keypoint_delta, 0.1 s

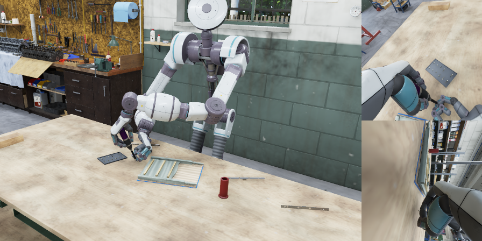R -239 827 1669, -58 55 -61, 68 -10 -73, 0, tips 25 50 133, 28 66 135, 9 54 84. L -280 703 1634, 33 91 26, 87 -40 29, 24, tips 21 -30 153, 32 -74 154, 9 -75 155. Base. Camera 1608, 1 33 94, 100 -3 0

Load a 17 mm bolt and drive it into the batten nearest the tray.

R500500500t500503498i501497499m500500501 L498495497485505501515493504t504464488i497517493m499520490 B500500500
